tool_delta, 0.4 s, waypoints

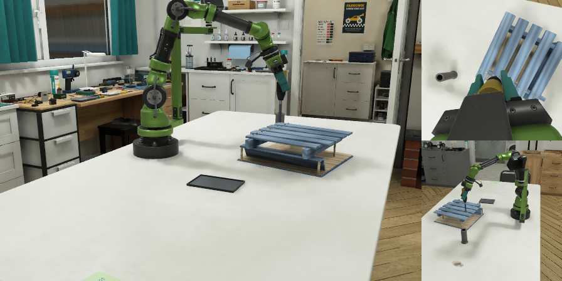R 274 189 1586, 42 91 -1, -2 -1 -100, 41. Camera 430, 0 24 97, 100 0 0

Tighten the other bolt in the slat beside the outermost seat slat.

R494512498500500500479
